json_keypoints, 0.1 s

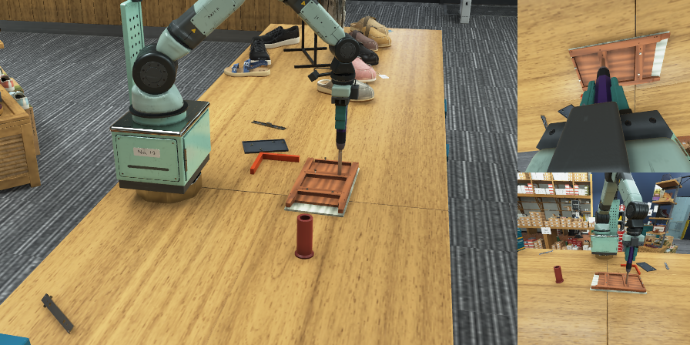R 490 143 194, 0 0 -100, -1 -100 0, 27. Camera 688 -1697 901, -21 88 -43, 97 23 -1
{"arm": {"points": [489.5, 142.6, 314.2, 490.0, 166.4, 194.3, 489.5, 119.3, 194.1]}}

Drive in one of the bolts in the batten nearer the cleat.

{"arm": {"points": [491.7, 141.8, 311.7, 491.1, 152.5, 191.7, 490.8, 132.5, 191.6]}}
